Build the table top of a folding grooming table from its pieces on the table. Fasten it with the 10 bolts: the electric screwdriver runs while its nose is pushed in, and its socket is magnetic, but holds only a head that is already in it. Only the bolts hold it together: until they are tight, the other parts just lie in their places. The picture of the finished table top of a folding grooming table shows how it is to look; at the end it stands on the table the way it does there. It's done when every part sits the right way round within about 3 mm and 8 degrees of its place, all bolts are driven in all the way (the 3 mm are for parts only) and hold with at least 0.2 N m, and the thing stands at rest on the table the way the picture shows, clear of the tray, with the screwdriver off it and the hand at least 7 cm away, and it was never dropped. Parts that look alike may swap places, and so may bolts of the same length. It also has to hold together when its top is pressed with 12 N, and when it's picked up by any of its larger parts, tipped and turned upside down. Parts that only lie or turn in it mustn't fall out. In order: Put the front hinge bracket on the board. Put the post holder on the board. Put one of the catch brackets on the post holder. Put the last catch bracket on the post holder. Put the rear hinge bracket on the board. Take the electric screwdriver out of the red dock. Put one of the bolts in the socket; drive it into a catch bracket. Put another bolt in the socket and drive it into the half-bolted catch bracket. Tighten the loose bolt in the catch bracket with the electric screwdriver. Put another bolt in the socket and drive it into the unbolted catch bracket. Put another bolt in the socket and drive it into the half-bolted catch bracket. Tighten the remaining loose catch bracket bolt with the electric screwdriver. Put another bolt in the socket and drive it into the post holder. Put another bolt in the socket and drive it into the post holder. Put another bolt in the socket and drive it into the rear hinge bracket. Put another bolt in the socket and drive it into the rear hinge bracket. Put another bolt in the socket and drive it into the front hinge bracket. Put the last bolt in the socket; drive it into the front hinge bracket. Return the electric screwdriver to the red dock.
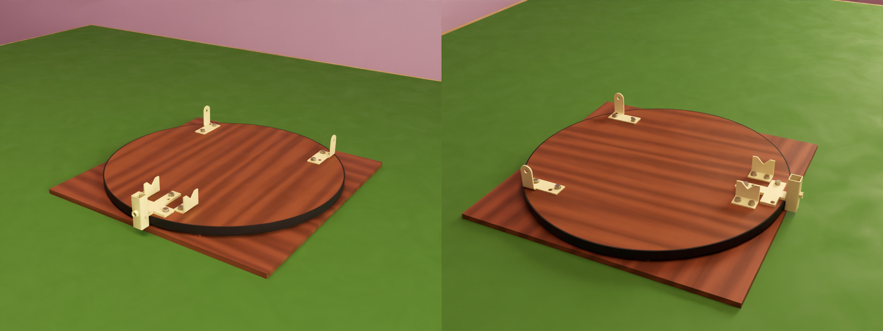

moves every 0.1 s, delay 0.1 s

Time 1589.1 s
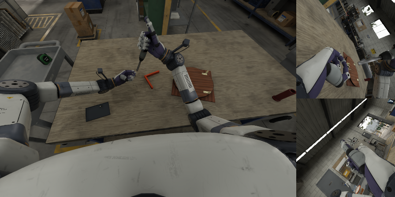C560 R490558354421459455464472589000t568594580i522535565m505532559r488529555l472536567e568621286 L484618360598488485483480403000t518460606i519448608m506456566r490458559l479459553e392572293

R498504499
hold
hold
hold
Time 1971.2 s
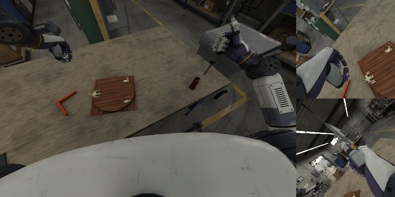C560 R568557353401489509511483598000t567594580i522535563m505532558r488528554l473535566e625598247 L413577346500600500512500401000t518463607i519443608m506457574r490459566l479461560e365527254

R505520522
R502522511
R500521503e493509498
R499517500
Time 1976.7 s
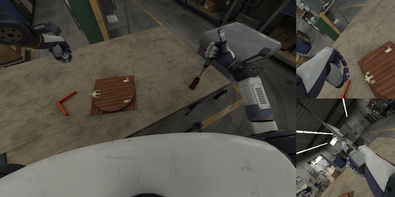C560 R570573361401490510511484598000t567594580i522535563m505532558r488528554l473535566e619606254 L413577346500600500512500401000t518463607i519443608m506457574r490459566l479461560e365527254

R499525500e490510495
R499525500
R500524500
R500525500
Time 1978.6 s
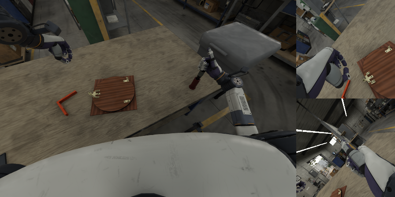C560 R570594361401490510511484598000t567594580i522535563m505532558r488528554l473535566e609615252 L413577346500600500512500401000t518463607i519443608m506457574r490459566l479461560e365527254

R499505499
R499506499
R499505500
R500505500
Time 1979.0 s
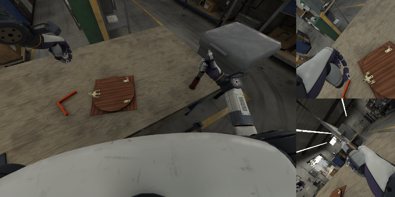C560 R570596361401489510511484598000t567594580i522535563m505532558r488528554l473535566e608615251 L413577346500600500512500401000t518463607i519443608m506457574r490459566l479461560e365527254

R500499500
hold
hold
hold
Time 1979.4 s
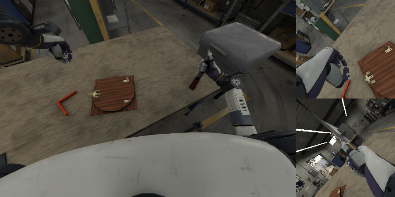C560 R570596361401490510511484598000t567594580i522535563m505532558r488528554l473535566e608615251 L413577346500600500512500401000t518463607i519443608m506457574r490459566l479461560e365527254

hold
hold
hold
R500500500
hold
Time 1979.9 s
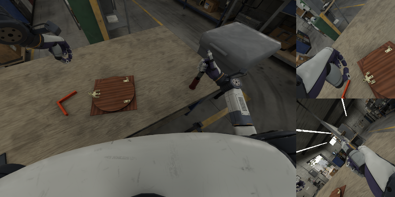C560 R570596361401490510511484598000t567594580i522535563m505532558r488528554l473535566e608616251 L413577346500600500512500401000t518463607i519443608m506457574r490459566l479461560e365527254

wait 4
R500502499
R500505499
R499507500
R500499500
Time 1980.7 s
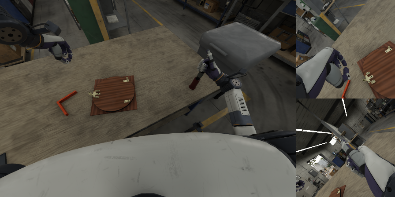C560 R570596361401490510511483598000t567594580i522535563m505532558r489528554l473535566e608616252 L413577346500600500512500401000t518463607i519443608m506457574r490459566l479461560e366527254

hold
R501499501
hold
hold
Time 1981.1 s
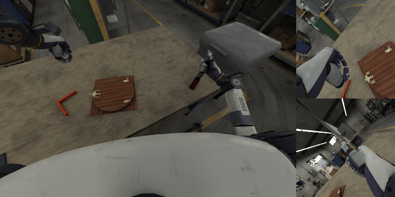C560 R570596361401490510511484598000t567594580i522535563m505532558r488528554l473535566e608616251 L413577346500600500512500401000t518463607i519443608m506457574r490459566l479461560e365527254

hold
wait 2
R500500500i499500498m500501497r500501498l500500498
Rt498502499i499499515m500499505r500501499
Rt497503498i499525549m500508543r501499520l500499505
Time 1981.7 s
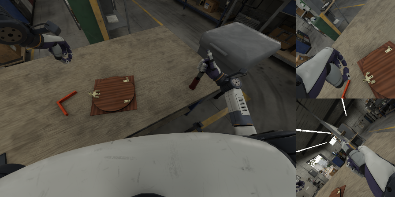C560 R570596361401490510511484598000t567594580i522535564m505531558r489528554l473535566e608616251 L413577346500600500512500401000t518463607i519443608m506457574r490459566l479461560e365527254

Rt493507496i502579551m499554569r500523557l498519531
Rt490508496i505606514m499614541r497576563l492562535
Rm499607504r493616519l488584511
Rt494503499l490566487
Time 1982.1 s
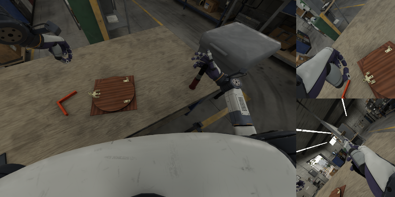C560 R570596361401490510511483598003t559601576i525625612m504613628r487575623l468574605e608616252 L413577346500600500512500401000t518463607i519443608m506457574r490459566l479461560e365527254

Ri501508493m500517487l495529483
Ri501504497m500509491r499511489l498508492
Rm500507493l499503497
hold
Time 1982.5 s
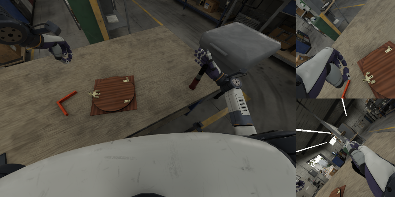C560 R570596361401490510511483598029t555603575i527643597m504650605r483644598l460622586e608616252 L413577346500600500512500401000t518463607i519443608m506457574r490459566l479461560e365527254

R501500500500500501500t501500499i500501498
R510500504
R519500509
R527499512i500501498
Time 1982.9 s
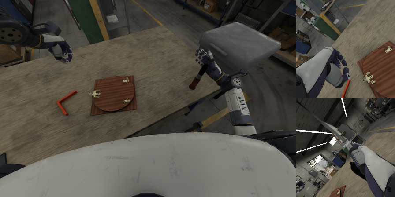C560 R572596362401489510511484598030t556603574i527642598m504653602r482645597l460623585e608616252 L413577346500600500512500401000t518463607i519443608m506457574r490459566l479461560e366527254

R530496513
R531489512
R528483511
R523479509e514484511
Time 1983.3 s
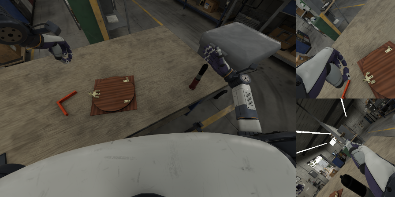C560 R584593367401489510511483598029t556603574i526641600m504653602r482645597l460623585e610612258 L413577346500600500512500401000t518463607i519443608m506457574r490459566l479461560e365527254

R519477508
R514480506
R510486504
R506493502
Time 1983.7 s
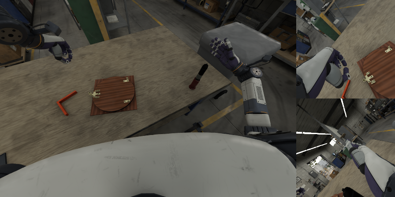C560 R592585370401489510511483598029t556603574i526641600m504653602r482645597l460623585e615607263 L413577346500600500512500401000t518463607i519443608m506457574r490459566l479461560e365527254

hold
hold
hold
hold
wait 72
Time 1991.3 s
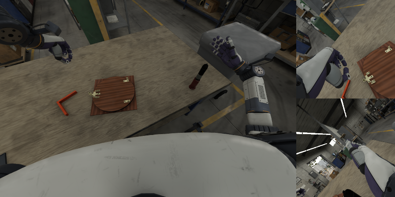C560 R593584370401489510511483598029t556603574i526642599m504653602r482645597l460623585e616606263 L413577346500600500512500401000t518463607i519443608m506457574r490459566l479461560e365527254

hold
hold
hold
hold
Ri500502497
hold
hold
hold
Ri500502497
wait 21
Lt499511499i498490499
Lt499520501i497478499
Lt498518501
Lt498512502
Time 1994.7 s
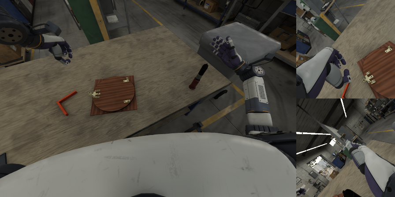C560 R593584370401489510511483598029t556603574i526641600m504653602r482645597l460623585e616606263 L413577346500600500512500401013t517473607i517433608m507457574r490459566l479461560e365527254

Lt498505500
hold
Lt500501499
Lt501500499
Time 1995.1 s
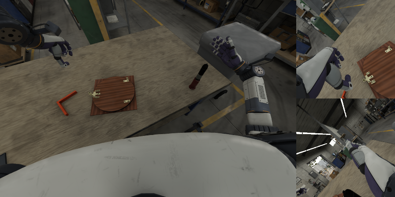C560 R593584370401489510511483598029t556603574i526641600m504653602r482645597l460623585e616606263 L413577346500600500512500401030t515484608i516421607m507457574r490459566l479461560e365527254

hold
hold
hold
hold
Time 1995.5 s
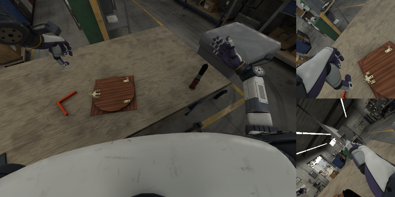C560 R593584370401489510511483598029t556603574i526641600m504653602r482645597l460623585e616606263 L413577346500600500512500401030t516484607i516421607m507457574r490459566l479461560e365527254

hold
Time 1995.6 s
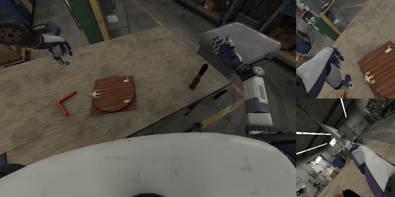C560 R593584370401489510511483598029t556603574i526641600m504653602r482645597l460623585e616606263 L413577346500600500512500401030t516484607i516421607m507457574r490459566l479461560e365527254

hold
hold
hold
hold
hold
hold
hold
hold
hold
hold
hold
hold
hold
hold
hold
hold
hold
hold
hold
hold
hold
hold
hold
hold
hold
hold
hold
hold
hold
hold
hold
hold
hold
hold
hold
hold
hold
hold
hold
hold
hold
hold
hold
hold
hold
hold
hold
hold
hold
hold
hold
hold
hold
Ri501502497
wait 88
Ri500502497
hold
hold
hold
hold
hold
hold
hold
hold
hold
hold
hold
hold
hold
hold
hold
hold
hold
hold
hold
hold
hold
hold
hold
hold
hold
hold
hold
hold
hold
hold
hold
hold
hold
hold
hold
hold
hold
hold
hold
hold
hold
hold
hold
hold
hold
hold
hold
hold
hold
hold
hold
hold
hold
hold
hold
hold
hold
hold
hold
hold
hold
hold
hold
hold
hold
hold
hold
hold
hold
hold
hold
hold
hold
hold
hold
hold
hold
hold
hold
hold
hold
hold
hold
hold
hold
hold
hold
Ri500501498
hold
Ri500502497
Ri500503497
hold
Ri500503497
Ri500502497
done
